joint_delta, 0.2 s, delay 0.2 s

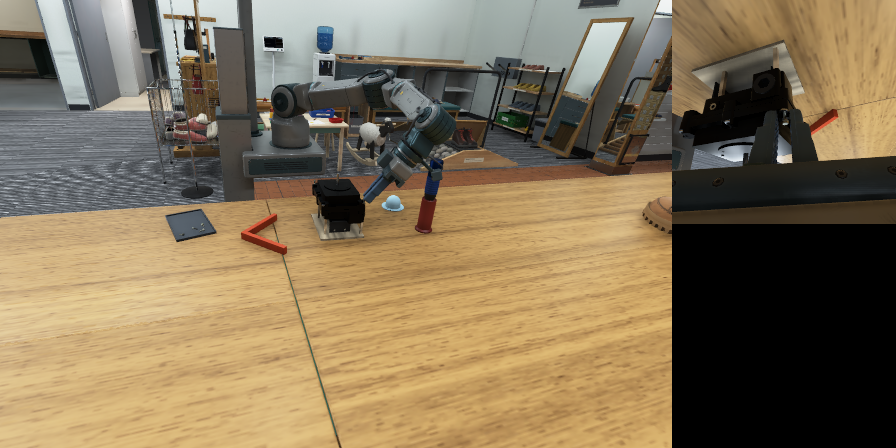R joints 47 76 -71 55 32 90 102, 145 -606 119, -54 19 -82, -32 -95 -1, 11. Torso joints 456. Base. Camera -184 -1333 458, 28 84 -47, 95 -29 6

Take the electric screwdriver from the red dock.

R500493499495497505496500 B500500500
